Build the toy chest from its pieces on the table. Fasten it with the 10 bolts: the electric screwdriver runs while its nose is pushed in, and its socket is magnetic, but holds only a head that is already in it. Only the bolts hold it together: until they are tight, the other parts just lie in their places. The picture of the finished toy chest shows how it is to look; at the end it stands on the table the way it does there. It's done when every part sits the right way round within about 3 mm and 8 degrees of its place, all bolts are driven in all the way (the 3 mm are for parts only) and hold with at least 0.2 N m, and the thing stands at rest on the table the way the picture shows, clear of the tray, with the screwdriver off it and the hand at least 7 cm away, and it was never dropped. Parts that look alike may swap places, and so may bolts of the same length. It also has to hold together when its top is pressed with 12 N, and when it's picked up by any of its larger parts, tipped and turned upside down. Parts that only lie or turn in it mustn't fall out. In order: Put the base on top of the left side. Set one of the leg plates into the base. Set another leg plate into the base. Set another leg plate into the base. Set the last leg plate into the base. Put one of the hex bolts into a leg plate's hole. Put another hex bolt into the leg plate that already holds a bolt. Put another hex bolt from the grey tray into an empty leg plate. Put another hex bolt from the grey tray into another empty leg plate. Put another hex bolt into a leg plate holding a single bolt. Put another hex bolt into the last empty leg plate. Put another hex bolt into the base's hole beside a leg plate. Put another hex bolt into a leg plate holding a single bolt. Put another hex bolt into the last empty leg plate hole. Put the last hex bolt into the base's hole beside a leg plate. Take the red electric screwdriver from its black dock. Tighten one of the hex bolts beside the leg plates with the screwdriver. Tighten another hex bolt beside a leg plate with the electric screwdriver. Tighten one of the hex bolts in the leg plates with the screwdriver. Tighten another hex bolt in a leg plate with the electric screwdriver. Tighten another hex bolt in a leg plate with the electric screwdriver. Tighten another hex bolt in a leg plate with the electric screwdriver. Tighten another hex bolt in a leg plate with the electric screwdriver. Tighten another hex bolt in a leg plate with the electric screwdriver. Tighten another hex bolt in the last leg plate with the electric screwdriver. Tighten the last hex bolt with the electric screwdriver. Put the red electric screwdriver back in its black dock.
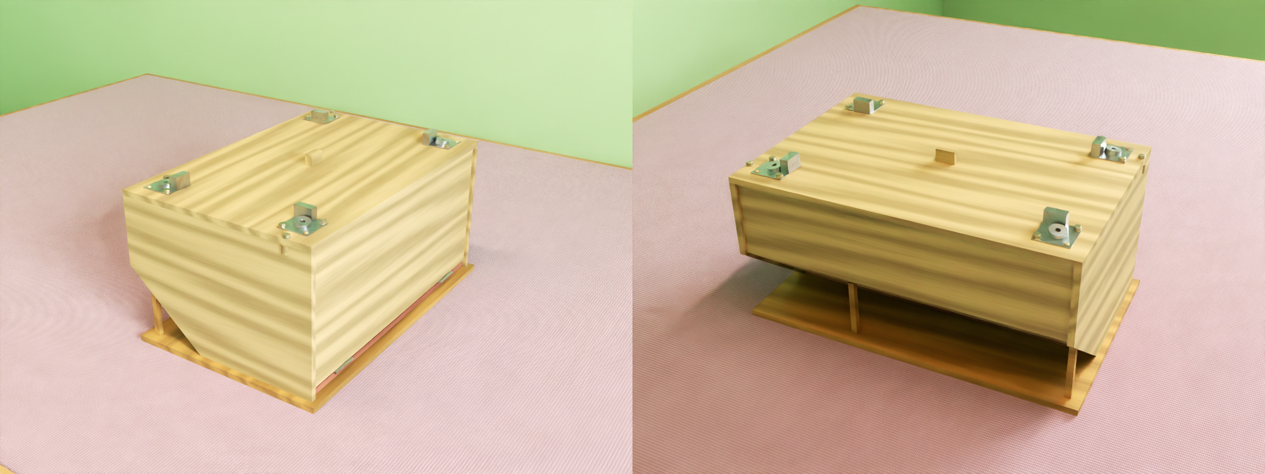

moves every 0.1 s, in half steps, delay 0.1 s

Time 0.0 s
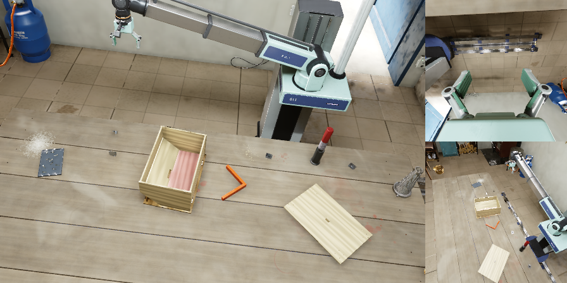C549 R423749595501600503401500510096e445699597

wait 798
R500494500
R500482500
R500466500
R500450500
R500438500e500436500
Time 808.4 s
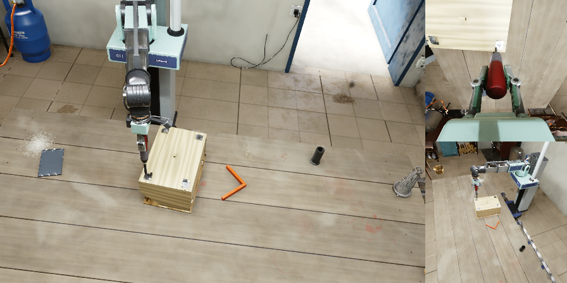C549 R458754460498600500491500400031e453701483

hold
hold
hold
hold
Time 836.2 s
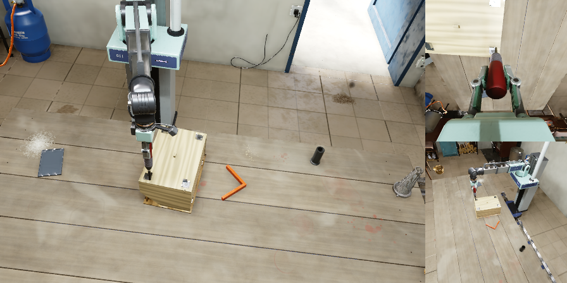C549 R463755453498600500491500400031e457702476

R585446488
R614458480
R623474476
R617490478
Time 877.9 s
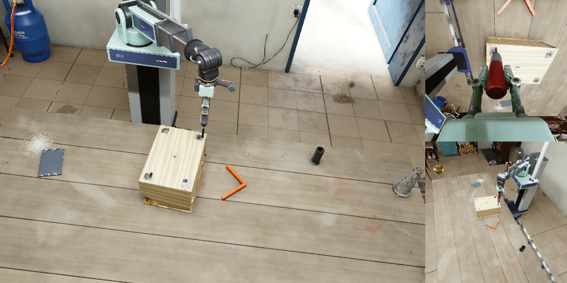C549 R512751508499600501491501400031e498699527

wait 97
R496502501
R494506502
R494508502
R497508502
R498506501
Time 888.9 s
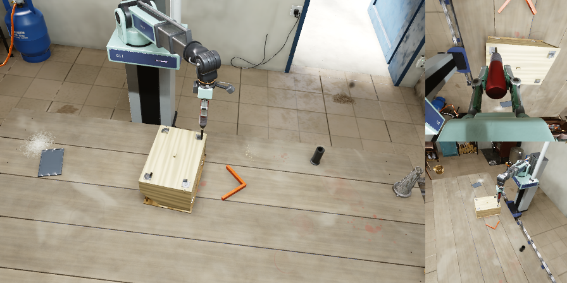C549 R511754508499600501491500400031e497701527

R501510502
hold
hold
R500508500
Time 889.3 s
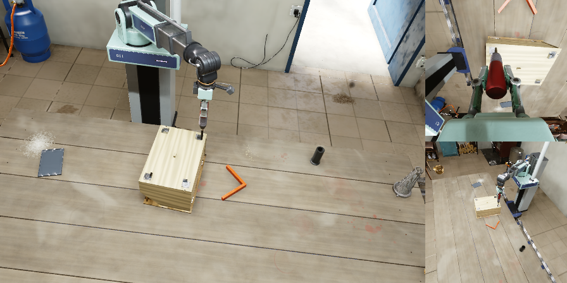C549 R511755508499600500491500400031e497702527

hold
R500508500
hold
hold
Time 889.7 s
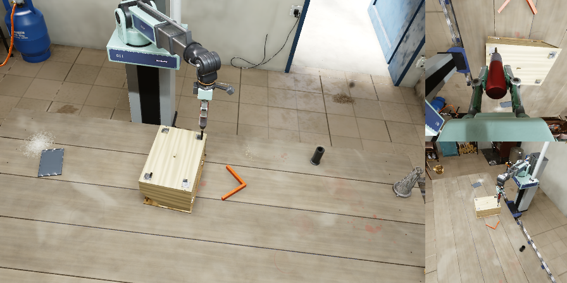C549 R511755508499600500491500400031e497702527

hold
hold
R500508500
hold
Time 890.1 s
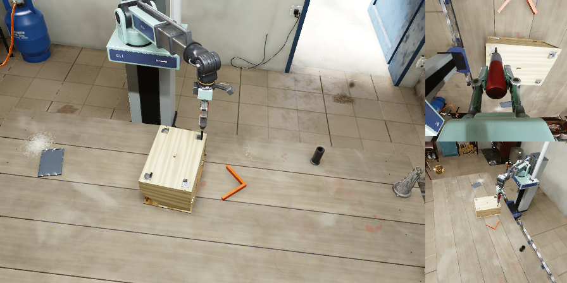C549 R511755508499600500491500400031e497703527

hold
R500508500
hold
R501508502
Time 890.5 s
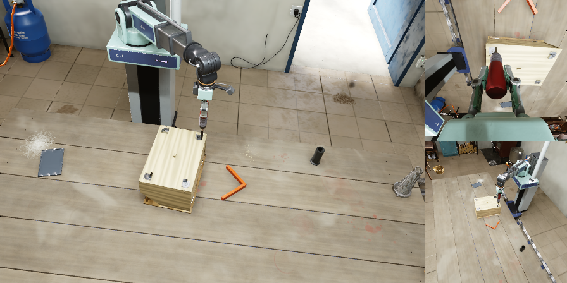C549 R511756508499600500491500400031e497703527

hold
R501508502
R500508500
R500510500
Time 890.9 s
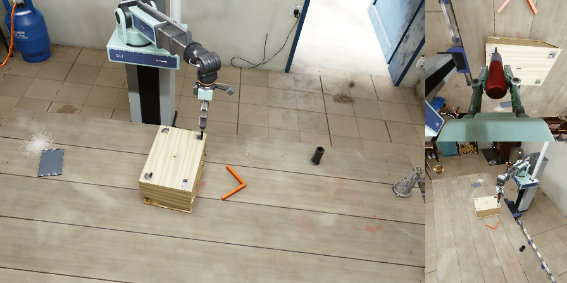C549 R511756508498600500491500400031e497703527

hold
hold
hold
hold
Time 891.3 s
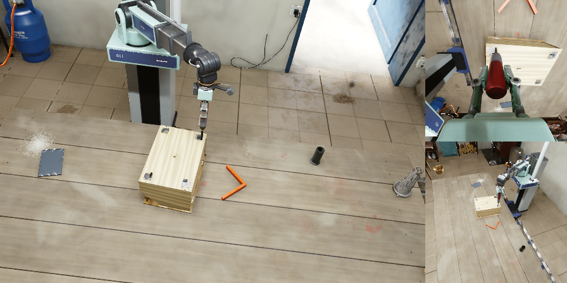C549 R511756508499600500491500400031e497703527

hold
R500508500
R500510500
hold
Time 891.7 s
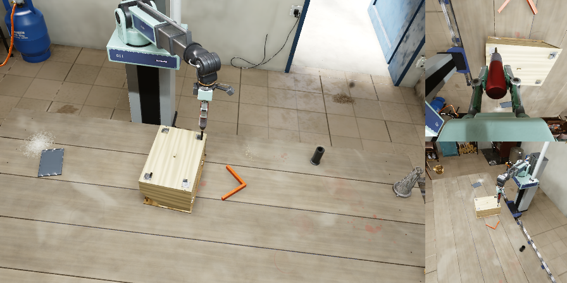C549 R511756508499600500491500400031e497703527

hold
hold
hold
hold
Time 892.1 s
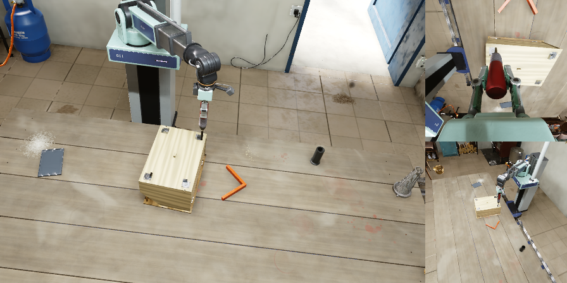C549 R511756508499600500492500400031e497703527

hold
hold
hold
hold
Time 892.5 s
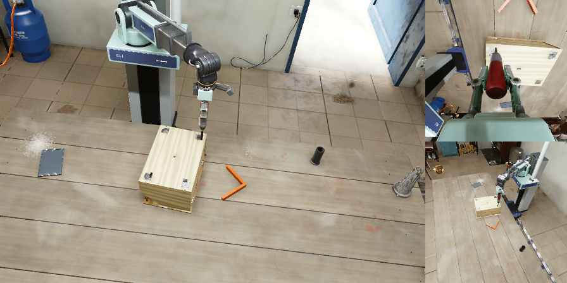C549 R511756508499600500491500400031e497703527

hold
hold
hold
hold
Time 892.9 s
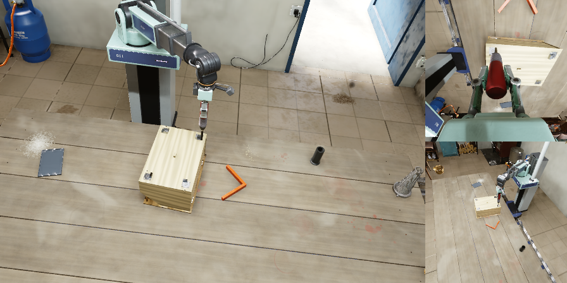C549 R511756508499600500491500400031e497703527

hold
hold
hold
hold
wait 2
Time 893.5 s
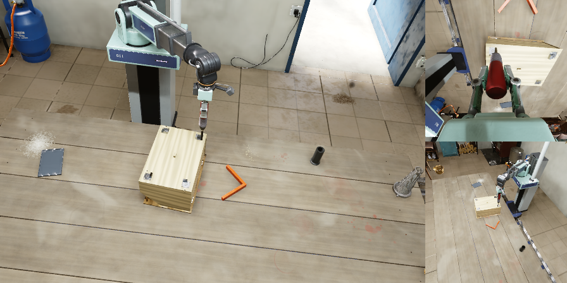C549 R511756508499600500491500400031e497703527

hold
hold
hold
hold
hold
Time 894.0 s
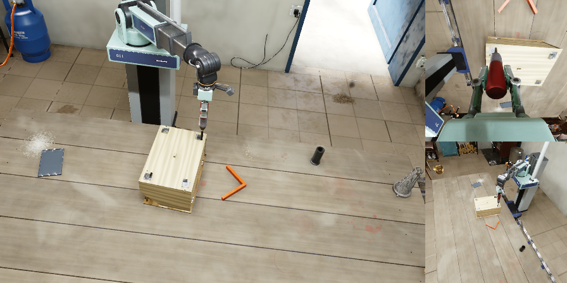C549 R511756508499600500491500400031e497703527

hold
hold
hold
hold
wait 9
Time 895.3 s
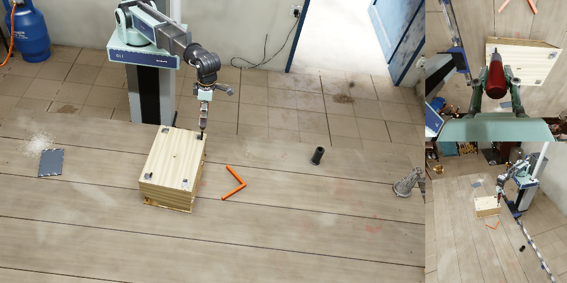C549 R511756508499600500491500400031e497703527

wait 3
R500506500
R498490501502500496500
R491470504501500492500
R464460516499500478500
R432460529499500464500
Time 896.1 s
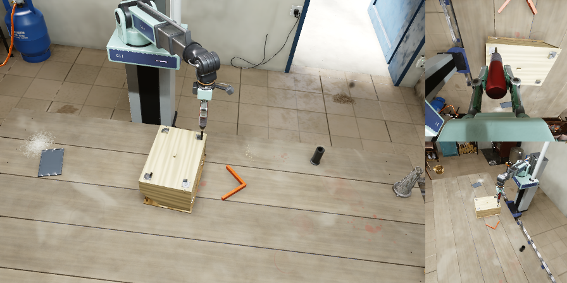C549 R511755508500600501491501400031e496702527

R411470537497500458500
R412486536498500460500
R432500529498500470500
R451510520499500481500
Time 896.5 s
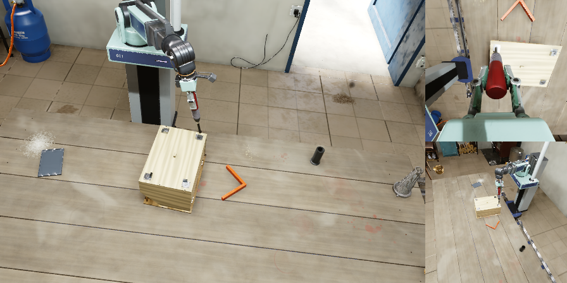C549 R497749514524597499491501400031e470701536

R471516511
R488518504
R497514500
hold
